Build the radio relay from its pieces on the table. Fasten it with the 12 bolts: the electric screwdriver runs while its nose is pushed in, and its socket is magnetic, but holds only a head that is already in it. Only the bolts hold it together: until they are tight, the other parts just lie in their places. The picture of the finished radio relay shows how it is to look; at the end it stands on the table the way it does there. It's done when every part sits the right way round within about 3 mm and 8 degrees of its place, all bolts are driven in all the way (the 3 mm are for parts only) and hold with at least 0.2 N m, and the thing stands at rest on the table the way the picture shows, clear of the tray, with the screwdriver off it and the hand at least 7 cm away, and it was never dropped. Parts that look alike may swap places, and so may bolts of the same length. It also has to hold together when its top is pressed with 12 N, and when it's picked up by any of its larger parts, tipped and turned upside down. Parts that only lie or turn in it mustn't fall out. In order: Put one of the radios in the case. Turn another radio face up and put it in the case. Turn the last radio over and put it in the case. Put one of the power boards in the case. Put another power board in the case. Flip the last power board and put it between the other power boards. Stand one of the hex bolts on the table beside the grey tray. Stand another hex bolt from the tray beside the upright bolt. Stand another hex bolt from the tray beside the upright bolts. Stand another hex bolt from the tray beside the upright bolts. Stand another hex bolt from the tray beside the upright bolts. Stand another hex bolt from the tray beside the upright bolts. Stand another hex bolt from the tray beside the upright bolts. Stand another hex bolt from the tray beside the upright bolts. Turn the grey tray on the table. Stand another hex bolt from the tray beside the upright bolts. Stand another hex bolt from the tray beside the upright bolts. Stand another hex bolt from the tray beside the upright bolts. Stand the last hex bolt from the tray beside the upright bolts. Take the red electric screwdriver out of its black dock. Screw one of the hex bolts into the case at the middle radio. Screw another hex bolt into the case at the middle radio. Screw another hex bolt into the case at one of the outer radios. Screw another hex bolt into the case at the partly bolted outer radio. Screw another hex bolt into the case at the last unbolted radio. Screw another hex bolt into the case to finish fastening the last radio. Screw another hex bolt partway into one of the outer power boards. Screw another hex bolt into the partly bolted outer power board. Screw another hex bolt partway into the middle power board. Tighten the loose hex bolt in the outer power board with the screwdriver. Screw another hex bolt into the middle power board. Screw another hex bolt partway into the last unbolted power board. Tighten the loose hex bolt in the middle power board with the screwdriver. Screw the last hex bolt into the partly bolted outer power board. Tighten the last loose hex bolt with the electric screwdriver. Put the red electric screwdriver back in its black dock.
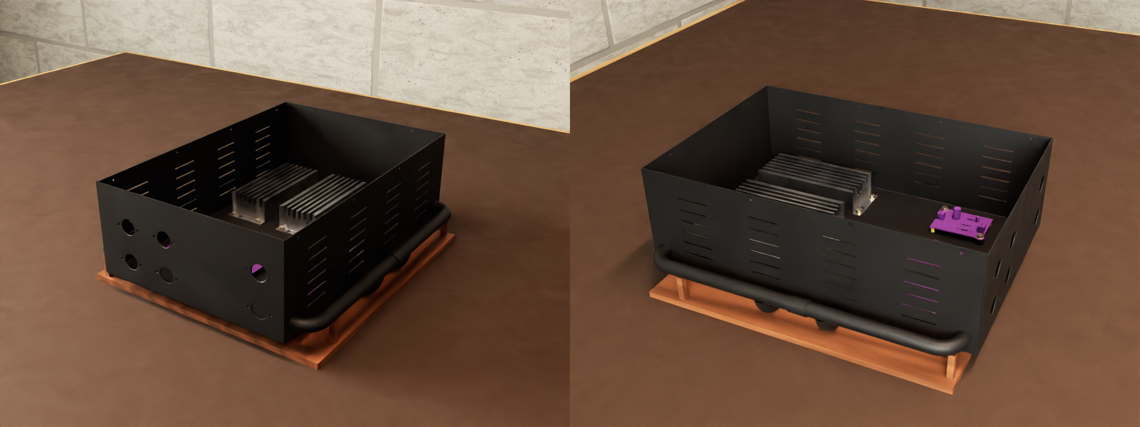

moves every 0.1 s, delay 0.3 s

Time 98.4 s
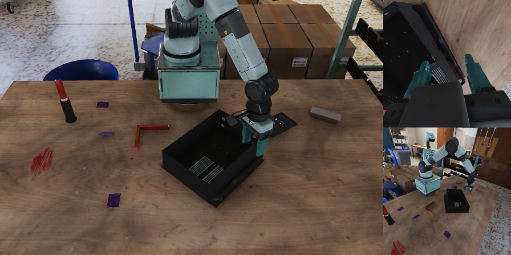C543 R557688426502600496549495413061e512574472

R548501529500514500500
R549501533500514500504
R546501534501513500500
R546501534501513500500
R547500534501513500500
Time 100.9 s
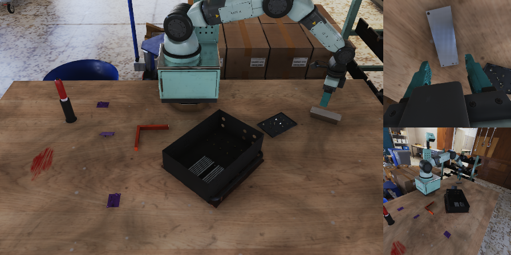C543 R645705511500600499451500413062e577602521

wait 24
Re502500508
Re503500514
Re503500516
Re503501515
R498501501499500498500e501496515
R495502501497500495500
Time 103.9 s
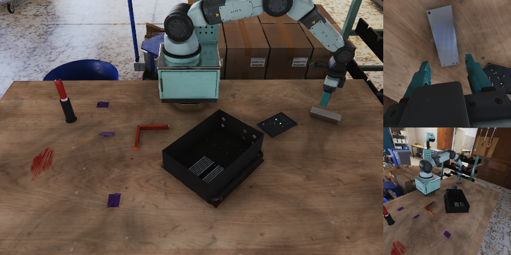C543 R645705511500600499451500413062e578602524

R491503502495500492500
R487503503494500489500
R485505504493500487500
R483506505491500485500
R484507505491500484500
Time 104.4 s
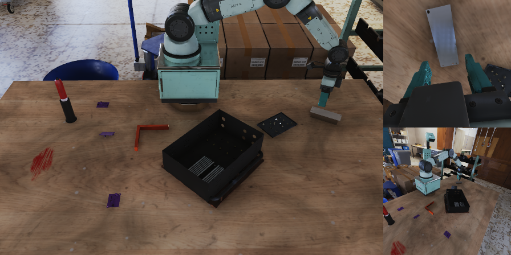C543 R643706512506600496451500413062e577597531

R486507504491500483500
R491507503491500483500
R495507503490500483500
R500507500490500483500
R504507499490500483500
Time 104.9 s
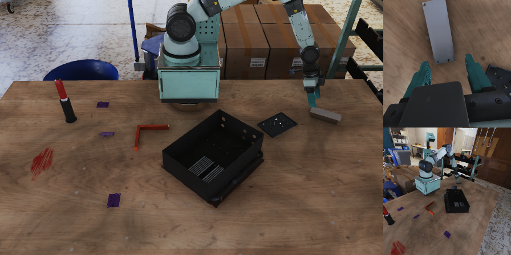C543 R635709514532593482451500413062e573587541

R507507499491499484500e507523523
R510507500491499485500
R510507499492500486500e507526515
R508508500493500488500
R506510499495500490500
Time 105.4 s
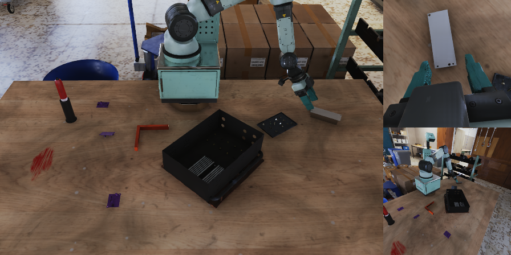C543 R636713515557576468452500412062e575594555

R506513499496500492500
R504516500497500495500
R502518500
R500514500
R500508500
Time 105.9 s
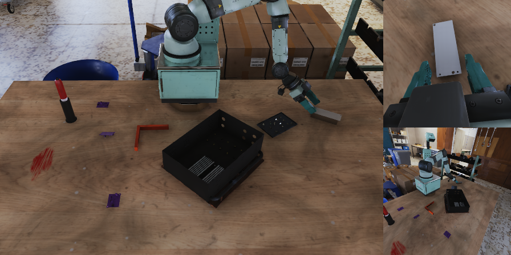C543 R640718514571559461452500412062e579607561

hold
hold
hold
hold
R500500500500500500492
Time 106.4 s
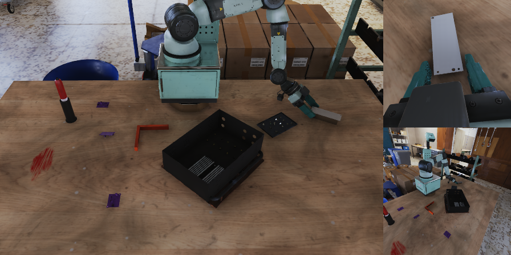C543 R640723514572557460452499412062e580614562

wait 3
R499500500500500500492
hold
R500500500500500500492
hold
R500500500500500500492
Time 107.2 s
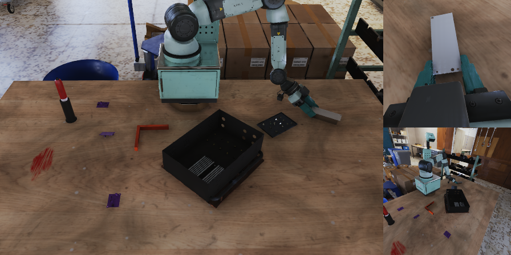C543 R640723514572557460452499412046e580614562

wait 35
R500499500
R499496501500500501500
R497491502501500502500
R495489504502500504500
R492488505503500505500
R488488507505500508500
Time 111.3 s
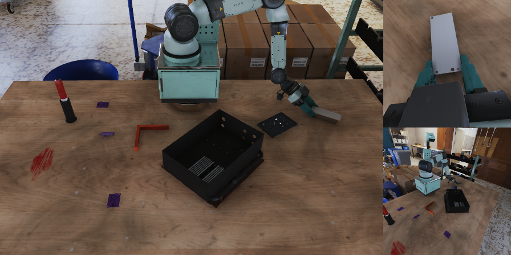C543 R640722515571559461452499412046e580613562

R485486508506500510500
R483486511507500513500
R481485512508500515500
R480483513509500516500
R479483513509500516500
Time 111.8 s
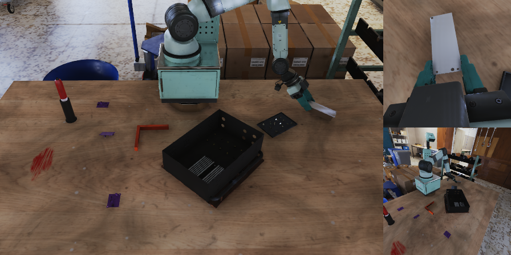C543 R634716518562571466452500412046e577600559

R481484511509500517500
R483485510509500517500
R485485509509500517500
R486485510510500517500
R487486509510500517500
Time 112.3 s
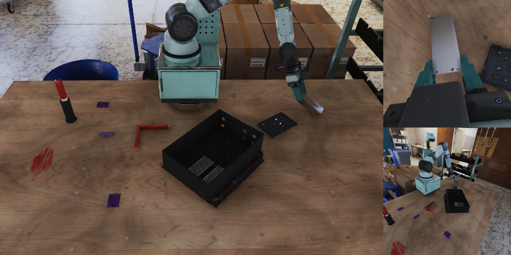C543 R624709524537590479452499412046e570583552

R487487509510500517500
R488488509509500516500
R489489508509500517500
R490490508509500517500
R491492507510500517500
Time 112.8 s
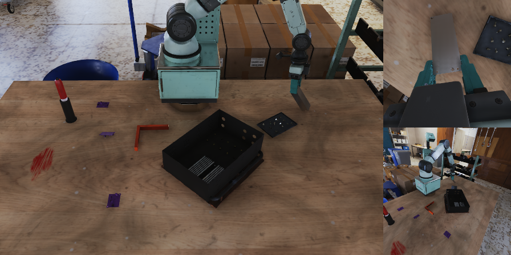C543 R616702529508600496452500412046e566577544

R491493506510500517500
R490494505510501517500
R491495506509500517500
R492496506509500517500
R493497505509500517500
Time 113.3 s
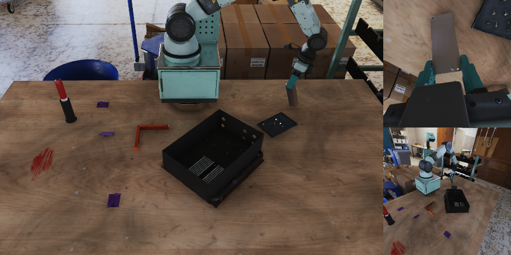C543 R611697532477596513452500412046e569581537

R493498505510501517500
R493500505510500516500
R493501504509500516500
R494502504508500514500
R495503504506500511500
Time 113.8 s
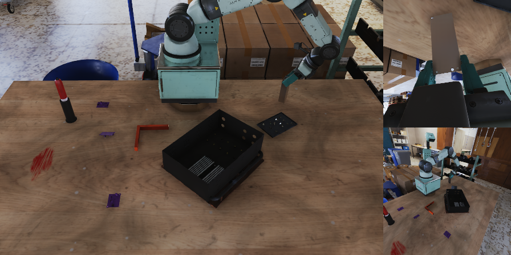C543 R607696535450582528451500413046e575593531

R496505502504500508500
R498505502503500506500
R499503501
hold
hold
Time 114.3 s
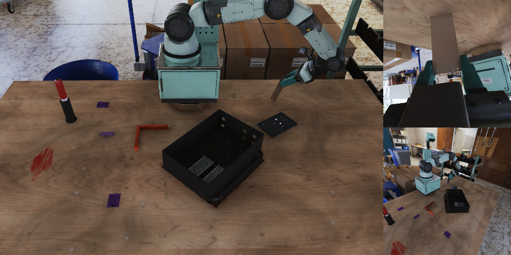C543 R604698537435567536451500413046e580607528

R500500500501500501500
hold
hold
hold
hold
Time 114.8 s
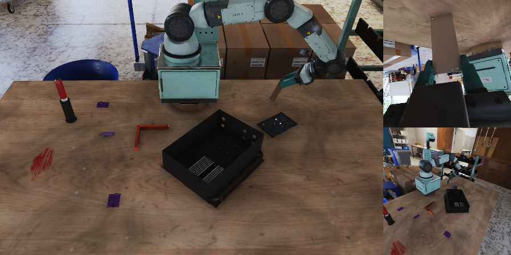C543 R604699537433564537451500413046e581609527

hold
R500501499
R500502499
R500503500
R500502500
R500503501
R500503501
R500499500
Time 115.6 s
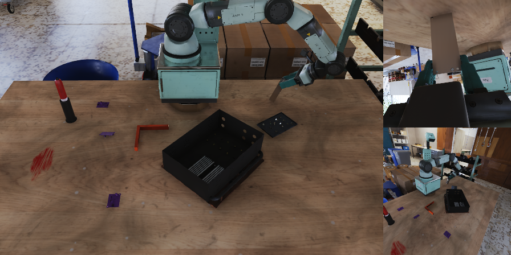C543 R604699537433564537451500413046e581610527

hold
hold
hold
hold
hold
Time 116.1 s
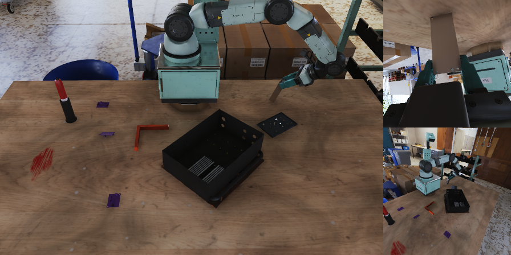C543 R604700537433564537451500413046e581611527

hold
R502500500500500500508
R505501498
R508501496
R509503494
R509504494
R509505494
R509506494
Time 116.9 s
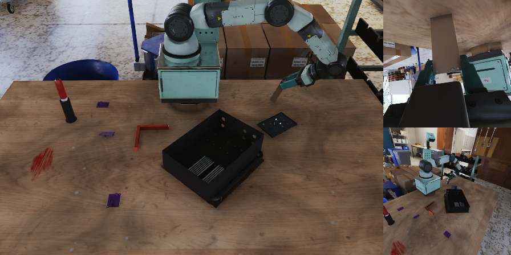C543 R606700536433564537451500413046e581613526

R509506494
R508507494
R508507495499500499500
R508508495498500497500
R508509495496500495500
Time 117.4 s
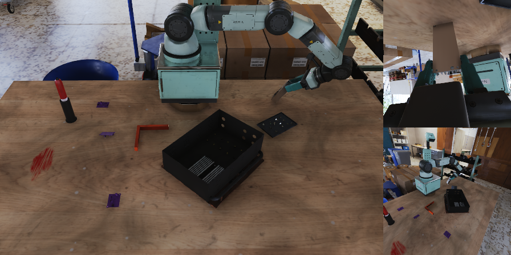C543 R611702533433564538451500413046e582621525

R508510495496500493500
R507509496495499493500
R507509496495499493500
R507509496496500493500
R507510496496500493500
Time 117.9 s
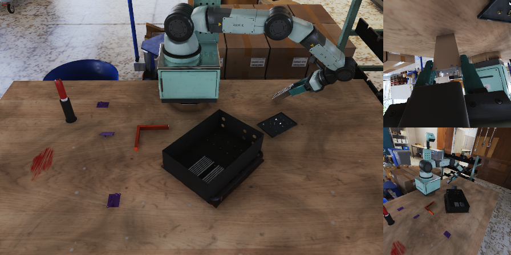C543 R615705531437569536451500413046e583624524

R506510495496500493500
R506510496496500493500
R506510496495500492500
R505510497495499492500
R505510497496500493500
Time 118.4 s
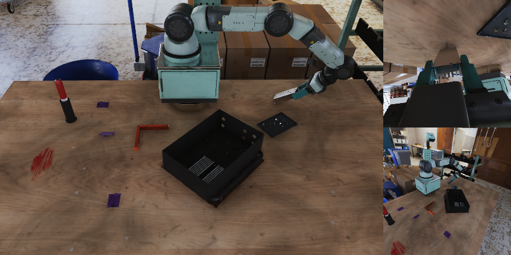C543 R619709529445578531451500413046e582621525

R505510497496500493500
R505510497496500493500
R505510498496499493500
R504510498496500493500
R504510498496500493500
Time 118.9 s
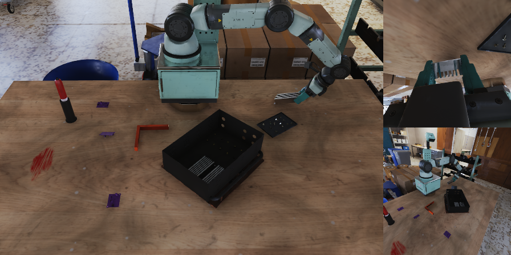C543 R622714527456586525451500413046e582617526

R503511499496500493500
R503512499496500493500
R503510499496500493500
R502507499496500493500
R502505499496500493500
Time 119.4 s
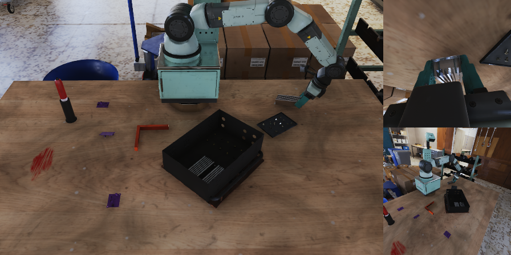C543 R624720526466592519451500413046e582614528

R502504499496500493500
R502504499496500493500
R501504500496500493500
R500504500496500493500
R500503500497500495500
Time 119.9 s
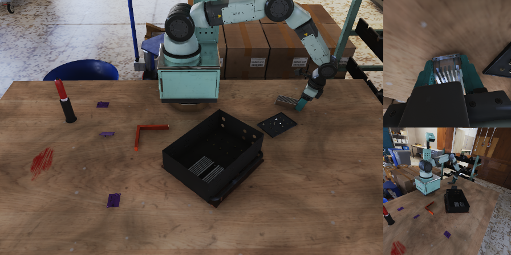C543 R625724525478597512451500413046e581610531

R500502500498500497500
hold
hold
hold
R499503500500500500516
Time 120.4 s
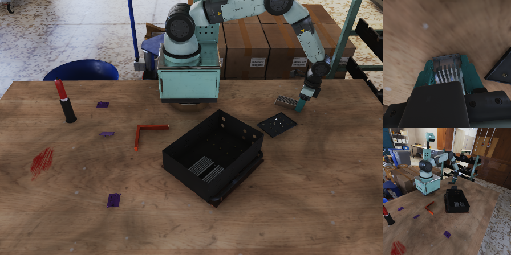C543 R626725525488599507452500412046e580605533

hold
hold
hold
hold
hold
hold
